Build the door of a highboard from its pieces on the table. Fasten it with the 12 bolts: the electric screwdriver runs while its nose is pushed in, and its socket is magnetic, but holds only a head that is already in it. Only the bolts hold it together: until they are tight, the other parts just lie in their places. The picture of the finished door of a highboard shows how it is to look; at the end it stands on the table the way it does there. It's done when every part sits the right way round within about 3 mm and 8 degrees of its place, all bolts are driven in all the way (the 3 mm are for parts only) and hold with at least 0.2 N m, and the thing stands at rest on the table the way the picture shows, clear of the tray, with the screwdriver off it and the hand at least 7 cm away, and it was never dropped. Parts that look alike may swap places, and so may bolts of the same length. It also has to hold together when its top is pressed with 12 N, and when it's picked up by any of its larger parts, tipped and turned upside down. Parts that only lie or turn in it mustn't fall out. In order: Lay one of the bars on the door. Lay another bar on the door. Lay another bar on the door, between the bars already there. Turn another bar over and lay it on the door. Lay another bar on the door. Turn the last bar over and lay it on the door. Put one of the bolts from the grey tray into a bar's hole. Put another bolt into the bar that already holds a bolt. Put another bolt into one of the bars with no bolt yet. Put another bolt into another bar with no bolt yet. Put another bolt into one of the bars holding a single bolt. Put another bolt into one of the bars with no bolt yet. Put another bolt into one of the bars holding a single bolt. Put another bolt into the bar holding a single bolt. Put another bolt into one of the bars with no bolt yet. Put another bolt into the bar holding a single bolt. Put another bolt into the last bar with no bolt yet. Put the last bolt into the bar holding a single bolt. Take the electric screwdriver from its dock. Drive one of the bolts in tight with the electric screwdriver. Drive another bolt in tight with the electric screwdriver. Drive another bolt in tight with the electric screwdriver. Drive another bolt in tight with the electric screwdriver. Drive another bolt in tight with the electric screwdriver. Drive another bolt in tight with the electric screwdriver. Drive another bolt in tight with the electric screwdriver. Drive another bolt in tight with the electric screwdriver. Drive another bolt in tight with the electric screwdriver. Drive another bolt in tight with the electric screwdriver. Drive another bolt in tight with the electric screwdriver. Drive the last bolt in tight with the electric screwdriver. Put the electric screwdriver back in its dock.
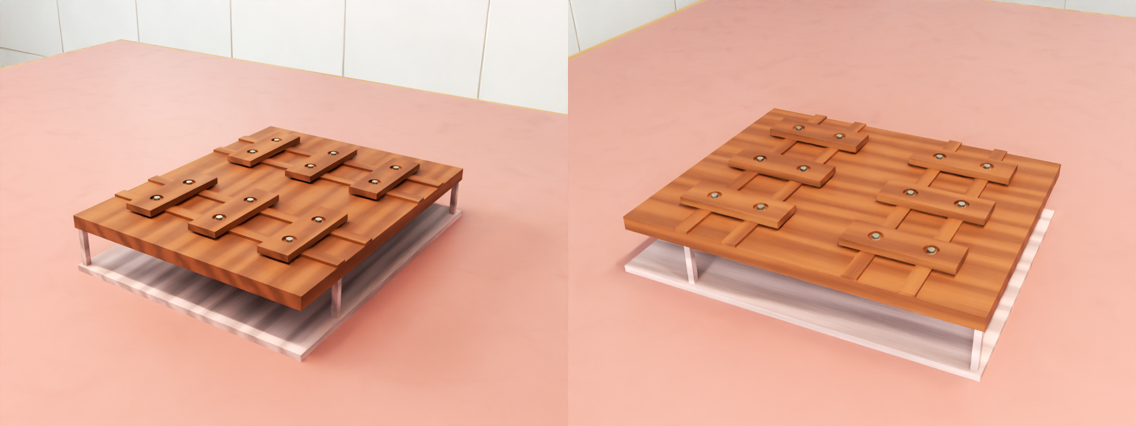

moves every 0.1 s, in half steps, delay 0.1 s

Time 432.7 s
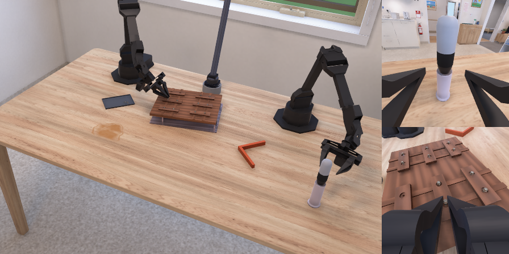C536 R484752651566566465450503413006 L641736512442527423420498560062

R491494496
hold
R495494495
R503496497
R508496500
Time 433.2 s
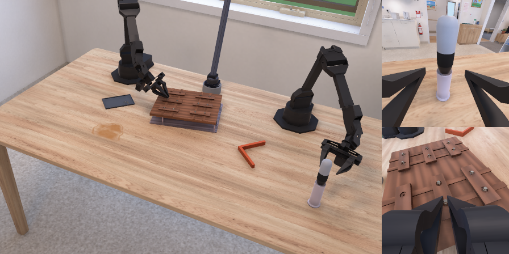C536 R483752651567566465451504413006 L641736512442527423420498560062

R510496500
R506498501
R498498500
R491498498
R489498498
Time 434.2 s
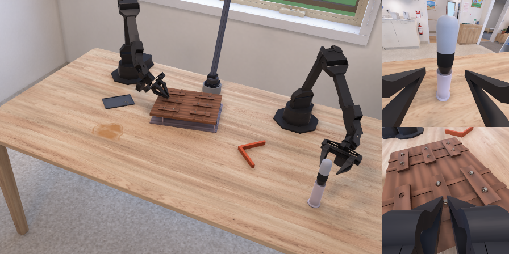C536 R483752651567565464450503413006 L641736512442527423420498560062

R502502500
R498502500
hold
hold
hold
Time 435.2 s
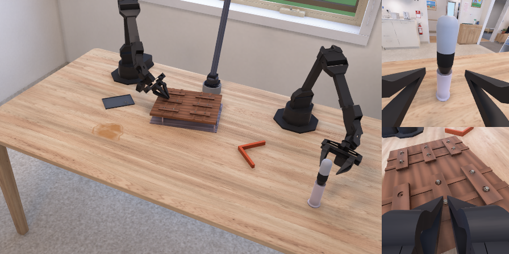C536 R484753651567566464450503413006 L641736512442527423420498560062

hold
hold
hold
hold
hold
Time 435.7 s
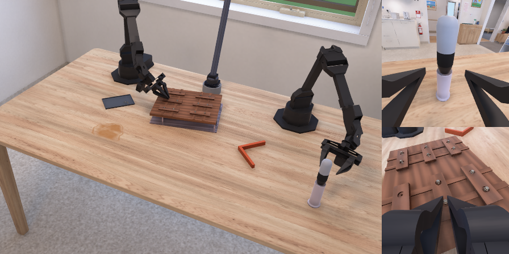C536 R484753651567565464450503413006 L641736512442527423420498560062

hold
hold
hold
hold
hold
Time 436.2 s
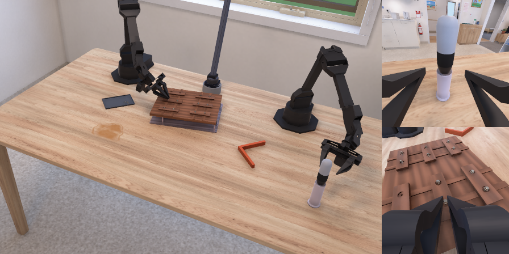C536 R484753651567565464450503413006 L641736512442527423420498560062

hold
hold
hold
hold
hold
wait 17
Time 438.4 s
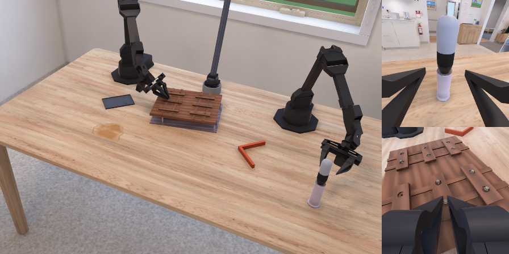C536 R484753651567565464450503413006 L641736512442527423420498560062

hold
hold
hold
hold
hold
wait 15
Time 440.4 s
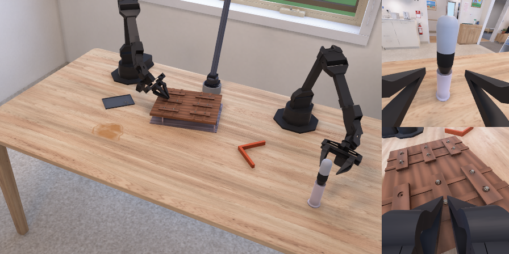C536 R484753651567565464450503413006 L641736512442527423420498560062

hold
hold
hold
hold
hold
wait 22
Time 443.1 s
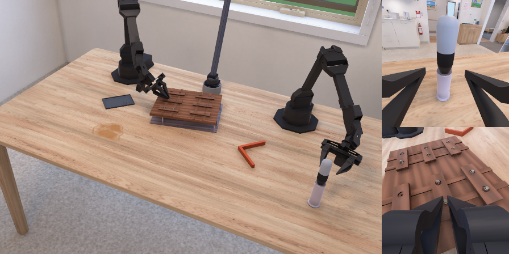C536 R484753651567565464450504413006 L641736512442527423420498560062

hold
hold
hold
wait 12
R500498498498500500514
R500498498498500500505
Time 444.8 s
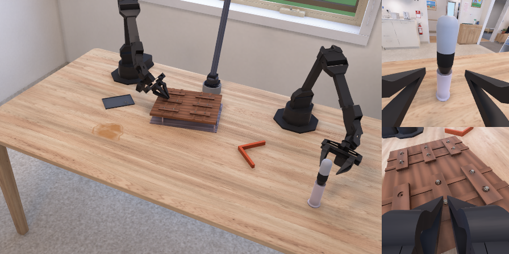C536 R484753651567565464450504413006 L641736512442527423420498560062

hold
R500488498498500498500
R503474493495500497500
R502462491
R497454488495502497500
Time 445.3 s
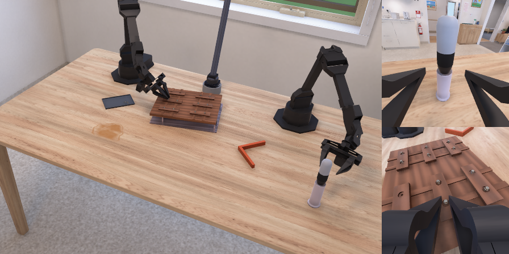C536 R484753651567565465450504413011 L641736512442527423420498560062

R489442486501504494500
R476434485508508492500
R457434483521514491500
R441440482531520493500
R431458486542524495500
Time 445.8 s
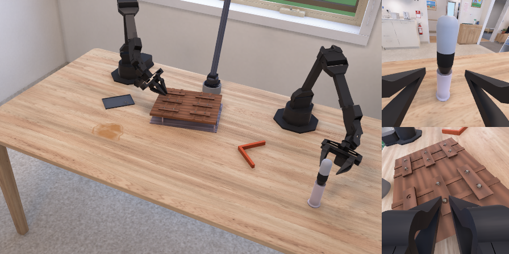C536 R480747652567567469446516417011 L641736512442527423420498560062

R426476490549526498500
R423490494551528501500
R421504497552530503500
R422512499553532507500
R424514500551534509500
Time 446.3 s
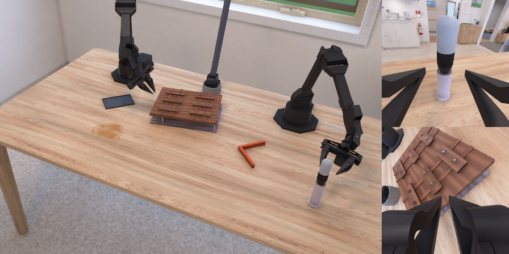C536 R467746652564575482433542438011 L641736512442527423420498560062

R429514501550536512500
R429516505548536514500
R432516507547538516500
R434516506543538519500
R438516507541538520500
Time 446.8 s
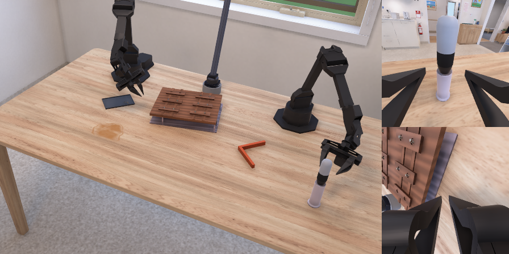C536 R452752655553585499417552480011 L641736512442527423420498560062

R442516507542538522500
R443514510540540524500
R443514510539542528500
R444512514537544529500
R444512516537544531500
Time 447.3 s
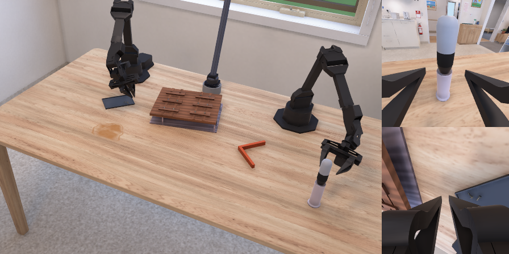C536 R442757659541590514410538520011 L641736512442527423420498560062

R447512518534544532500
R449514519531540530500
R455518518526534527500
R463524516521528522500
R472528510514520515500
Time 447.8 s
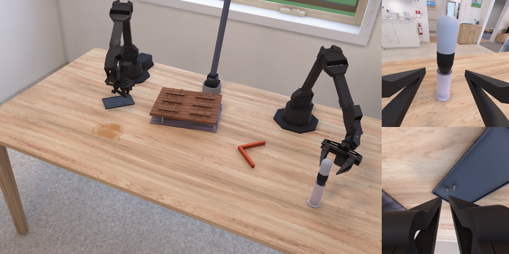C536 R433761665528592527415511551011 L641736512442527423420498560062

R480528504
R486524501503506505500
R488516501
R492510500
hold
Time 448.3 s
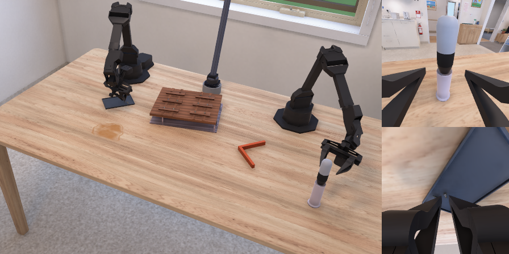C536 R430766666524592530417504556011 L641736512442527423420498560062

hold
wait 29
R496498499
R498504498
R498510498
R498516498
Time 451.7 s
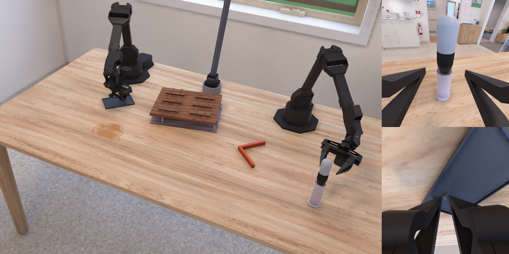C536 R430767666524592530418503556011 L641736512442527423420498560062

R498514498
hold
hold
R500500500
hold
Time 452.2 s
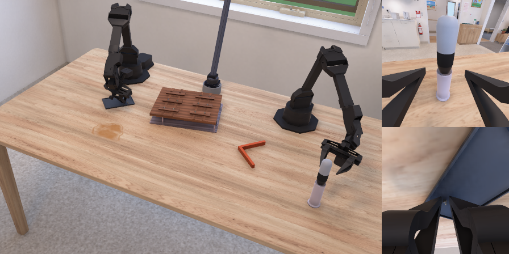C536 R429770666524592530418503557011 L641736512442527423420498560062

hold
hold
hold
hold
hold
hold
hold
hold
hold
hold
hold
hold
R500498500500500498489
hold
hold
R496498501500500500500
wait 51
R498494498498500500500
R496484493496500501500
R497474488494500501500
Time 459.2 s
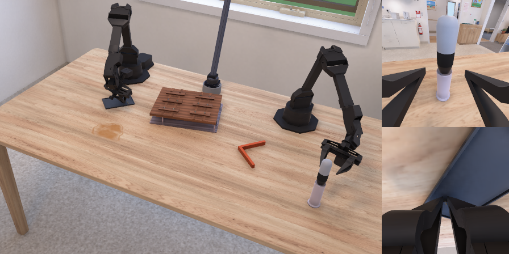C536 R430770666525592530418504557006 L641736512442527423420498560062

R501466487493500504500
R508454482489498506500
R522442477487494515500
R537434473483490524500
R553428472479486533500
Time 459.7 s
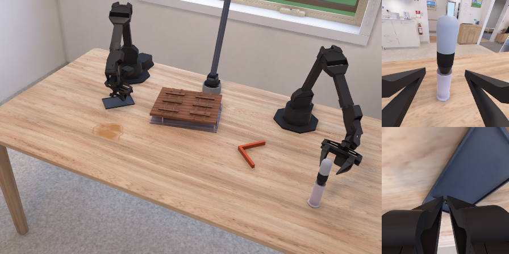C536 R430767666522593530418501557006 L641736512442527423420498560062

R563426468472482539500
R572424466464478543500
R581424466458476544500
R586428473452474541500
R589432478448470536500
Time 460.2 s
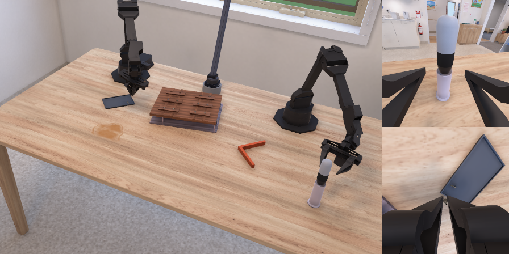C536 R443756662490598515414484548006 L641736512442527423420498560062

R590438482443468529500
R591444486441466521500
R592454492441464513500
R595462495442462505500
R598470501442458498500
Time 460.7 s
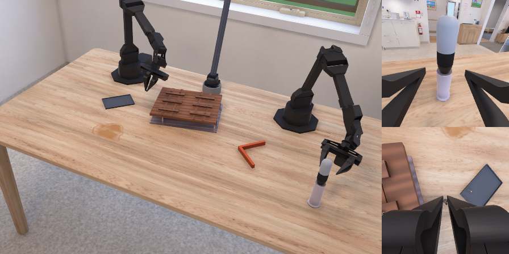C536 R461747659473593476408483536006 L641736512442527423420498560062

R599478505444456490500
R603484512447452483500
R604486518452450478500
R608486523459446474500
R604486528465446471500
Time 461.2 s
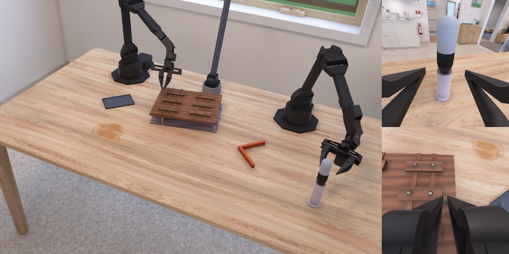C536 R478746661489582444401497515006 L641736512442527423420498560062

R597486532471450472500
R581492535478456474500
R563504535486462483500
R546512531491472488500
R526516523494482493500
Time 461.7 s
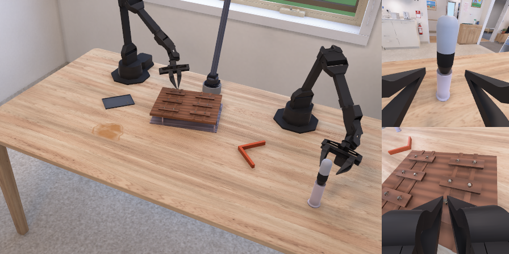C536 R496748667523570432403514482006 L641736512442527423420498560062

R514518517
R507516513
R506510509
hold
hold
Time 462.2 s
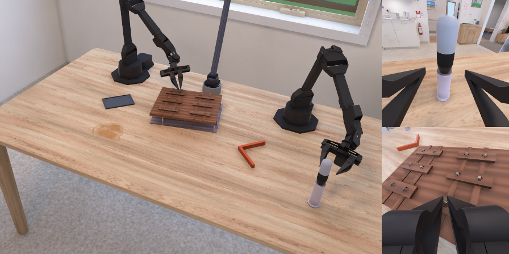C536 R498751670527568432404515477006 L641736512442527423420498560062

hold
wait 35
R504498501
R504504499
R501510496
R498510492
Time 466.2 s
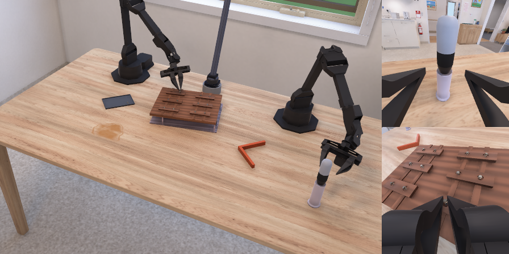C536 R498752670528568432404515476006 L641736512442527423420498560062

R498504490
R499500496
R500500502
R503500503
R500498502
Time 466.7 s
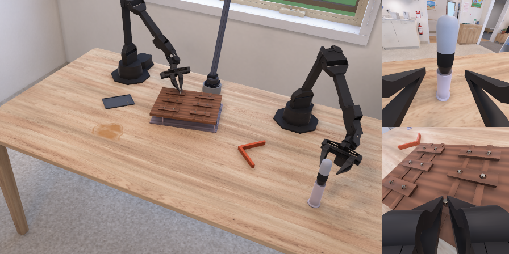C536 R499753670529568432404516475006 L641736512442527423420498560062

R497498497
R494500491
R494500489
R496498491
R500498500
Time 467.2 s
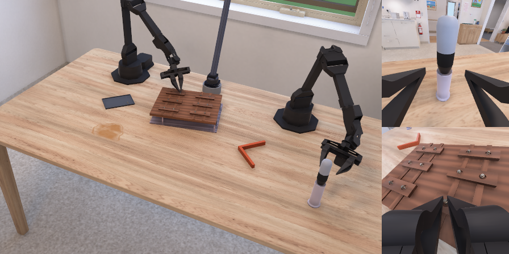C536 R499754670529568433404516475006 L641736512442527423420498560062

R501496506
R504496507
R501498504
R500498498
R496500493
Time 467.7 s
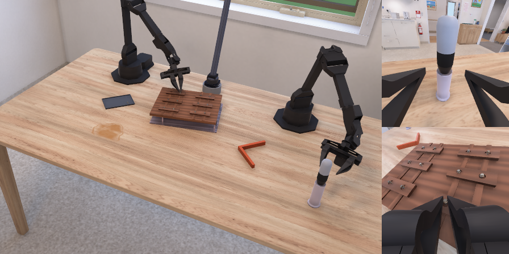C536 R499754670528568432404515476006 L641736512442527423420498560062

hold
R496500493
R497500497
R500502498
hold
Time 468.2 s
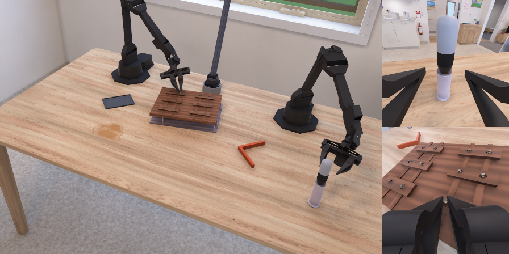C536 R499754670529568433404515475006 L641736512442527423420498560062

hold
hold
hold
hold
hold
hold
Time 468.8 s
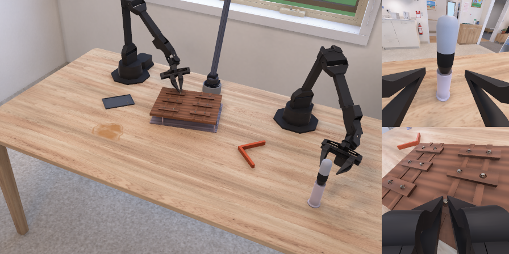C536 R499754670528568432404516475006 L641736512442527423420498560062

hold
hold
hold
hold
hold
hold
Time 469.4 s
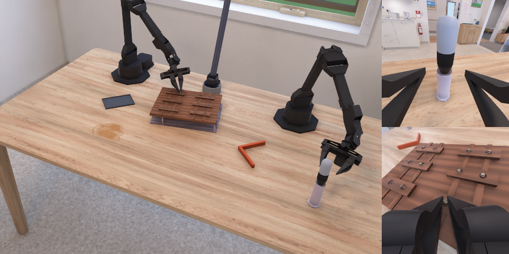C536 R499754670528568432404516475006 L641736512442527423420498560062

hold
hold
hold
hold
hold
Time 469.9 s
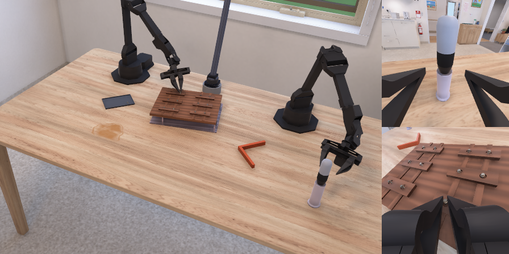C536 R499754670528568432404516475006 L641736512442527423420498560062

hold
hold
hold
hold
hold
hold
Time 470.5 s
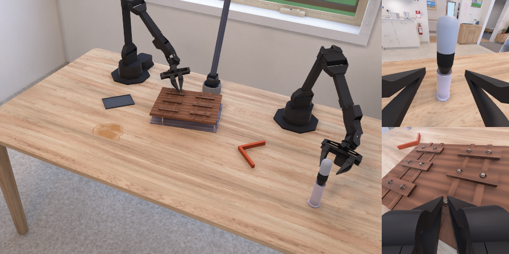C536 R499754670528568432404515475006 L641736512442527423420498560062

hold
hold
hold
hold
hold
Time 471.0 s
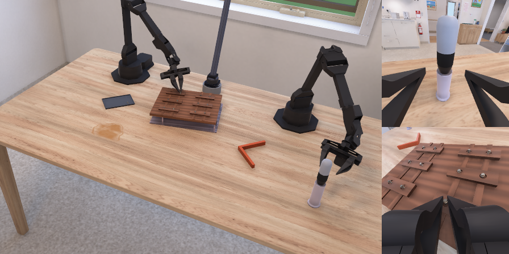C536 R499754670528568432404515475006 L641736512442527423420498560062

hold
hold
hold
hold
hold
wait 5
